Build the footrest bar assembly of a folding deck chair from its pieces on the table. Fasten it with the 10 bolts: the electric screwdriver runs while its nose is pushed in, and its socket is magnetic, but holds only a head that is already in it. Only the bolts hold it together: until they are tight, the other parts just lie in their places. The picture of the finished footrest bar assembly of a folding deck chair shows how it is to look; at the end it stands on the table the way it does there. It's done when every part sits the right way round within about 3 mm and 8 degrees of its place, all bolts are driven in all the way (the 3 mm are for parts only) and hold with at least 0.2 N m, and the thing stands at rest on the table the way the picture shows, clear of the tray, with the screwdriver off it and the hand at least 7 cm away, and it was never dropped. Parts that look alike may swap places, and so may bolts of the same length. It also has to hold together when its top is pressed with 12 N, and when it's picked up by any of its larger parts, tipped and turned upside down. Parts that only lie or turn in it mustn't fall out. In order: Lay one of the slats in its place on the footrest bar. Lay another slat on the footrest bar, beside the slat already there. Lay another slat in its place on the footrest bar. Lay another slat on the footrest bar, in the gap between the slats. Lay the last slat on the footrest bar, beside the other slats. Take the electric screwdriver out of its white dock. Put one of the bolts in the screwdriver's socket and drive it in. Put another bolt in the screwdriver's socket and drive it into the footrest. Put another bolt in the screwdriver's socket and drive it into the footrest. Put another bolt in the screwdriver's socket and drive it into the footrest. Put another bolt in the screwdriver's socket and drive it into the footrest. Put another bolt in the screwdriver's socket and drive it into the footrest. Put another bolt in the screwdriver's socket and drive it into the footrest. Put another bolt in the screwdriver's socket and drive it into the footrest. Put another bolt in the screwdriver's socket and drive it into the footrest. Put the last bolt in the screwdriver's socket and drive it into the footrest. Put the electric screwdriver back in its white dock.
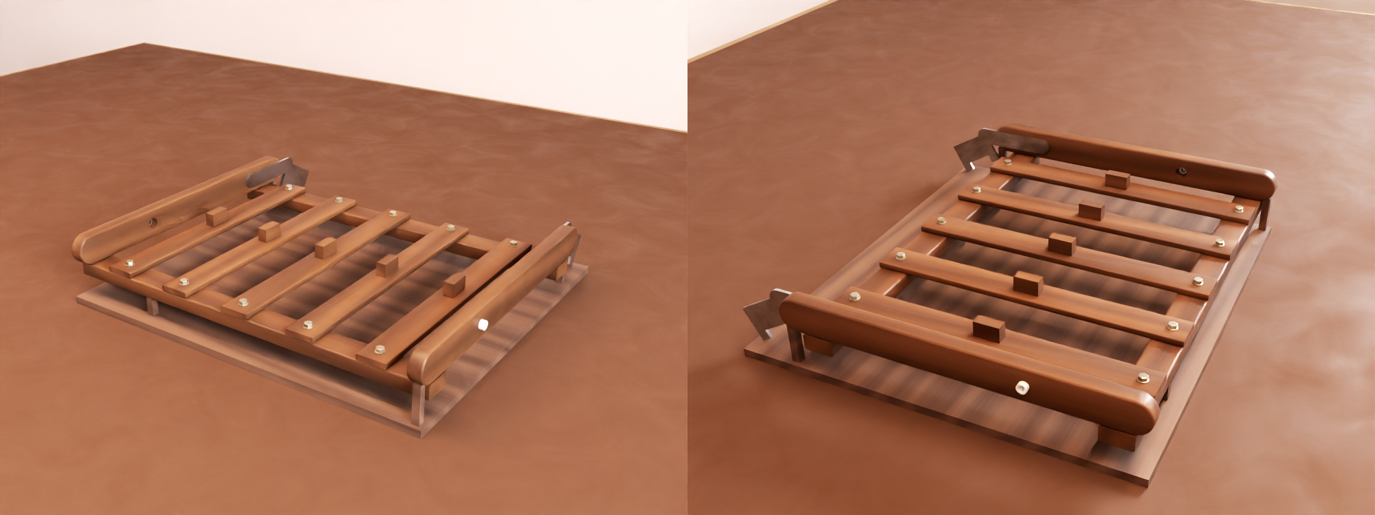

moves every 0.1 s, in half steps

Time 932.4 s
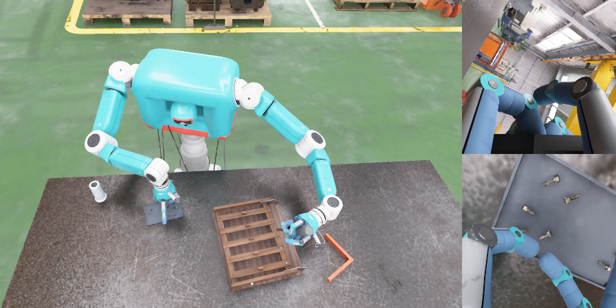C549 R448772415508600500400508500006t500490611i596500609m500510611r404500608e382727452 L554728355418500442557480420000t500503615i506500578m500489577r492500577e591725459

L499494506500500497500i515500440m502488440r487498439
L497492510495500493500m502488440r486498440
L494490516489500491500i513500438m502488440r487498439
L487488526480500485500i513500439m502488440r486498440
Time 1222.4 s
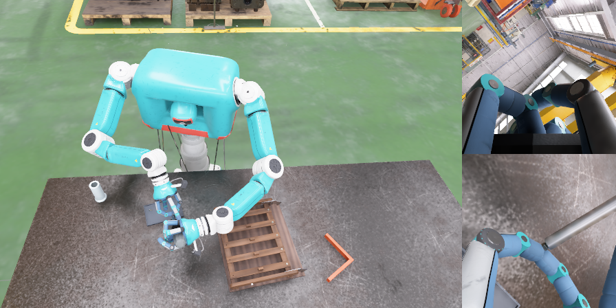C549 R458749388531574440415494448000t500496611i589500615m500504611r411500614e379727453 L454727353406500465534519408000t500500613i506500577m500490576r492500577e546731430

R502498499502502499500 Lt502499500i514498439m503488441r486497440
R503494500502504499500 Lt502500500i515499441m503488441r486497441
R504492502502506496500 Lt502500500i515499440m503488441r486497440
R504492502502506496500 Lt502500500i514498439m503488441r486497441
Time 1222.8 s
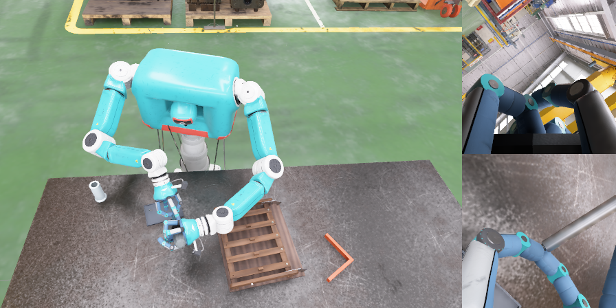C549 R458749387530574440413496451000t500496611i589500615m500504611r411500614e380727452 L454727353406500465534519408000t500499613i506500577m500490576r492500577e546731430

R502494503500504497500 L500496503t502500500i515499441m503488441r486497440
R501494502 L500496503500500500500t502500500i515499440m503488441r486497441
Lt502500500i514498439m503488441r486497440
Lt502500500i515499441m503488441r486497441
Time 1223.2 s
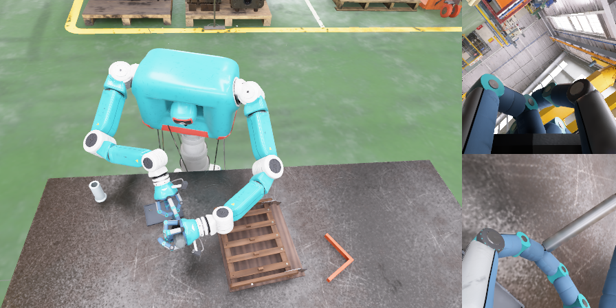C549 R458749387530574440412497452000t500496611i589500615m500504611r411500614e381727452 L454727353406500465534520408000t500500613i506500577m500490576r492500577e546731430

Lt502500500i515499440m503488441r486497440
Lt502500500i514498439m503488441r486497441
Lt502499500i515499441m503488441r486497440
Lt502499500i515499440m503488441r486497441
Lt502499499i514498439m503488441r486497440
Lt502500499i515499441m503488441r486497441
Lt502500500i515499440m503488441r486497440
Lt502500500i514498439m503488441r486497441
Lt502500500i515499441m503488441r486497440
Lt502500500i515499440m503488441r486497441
Lt502499500i514498439m503488441r486497440
Lt502499500i515499441m503488441r486497441
Lt502499500i515499440m503488441r486497440
Lt502500500i514498439m503488441r486497441
Lt502500500i515499441m503488441r486497440
Lt502500500i515499440m503488441r486497441
Lt502500500i514498439m503488441r486497440
Lt502500500i515499441m503488441r486497441
Lt502500500i515499440m503488441r486497440
Lt502500500i514498439m503488441r486497441
Lt502500500i515499441m503488441r486497440
Lt502500500i515499440m503488441r486497441
Lt502500500i514498439m503488441r486497440
Lt502500499i515499441m503488441r486497441
Lt502500499i515499440m503488441r486497440
Lt502500500i514498439m503488441r486497441
Lt502499500i515499441m503488441r486497440
Lt502499500i515499440m503488441r486497441
Lt502499499i514498439m503488441r486497440
Lt502499499i515499441m503488441r486497441
Lt502499500i515499440m503488441r486497440
Lt502499500i514498439m503488441r486497441
Lt502500500i515499441m503488441r486497440
Lt502500500i515499440m503488441r486497441
Lt502500500i514498439m503488441r486497440
R500496503i499500501r501500501 Lt502500500i515499441m503488441r486497441
R501496504i498500501r503500502 Lt502500500i515499440m503488441r486497440
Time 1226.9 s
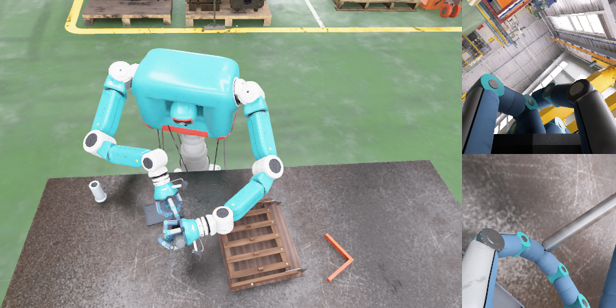C549 R458749387530574440412497452000t500496611i589500615m500504611r411500614e380727452 L454727353406500466534520408000t500499613i506500577m500490576r492500577e546731430

R501498504i497500502r504500503 Lt502500500i514498439m503488441r486497441
Ri498500501m500495497r504500503 Lt502500500i515499441m503488441r486497440
R500498503t500503498i498500501m500496498 Lt502500500i515499440m503488441r486497441
R500498503t500502498i499500500m500497498r501500500 Lt502500500i514498439m503488441r486497440
